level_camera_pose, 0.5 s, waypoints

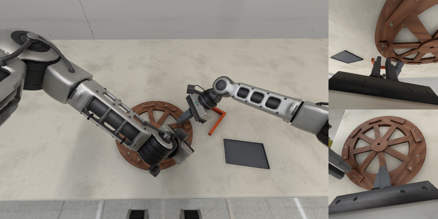R 64 501 321, -65 74 -15, -23 0 97, 0. L 68 477 223, 42 79 45, -65 -8 76, 14. Base. Head 0 53. Camera 540, 0 80 60, 100 0 0
R516625330435574485477500597000 L517619306542579545435492576014 B500500500 E500500

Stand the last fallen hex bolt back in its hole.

L516617305561569539484462591014
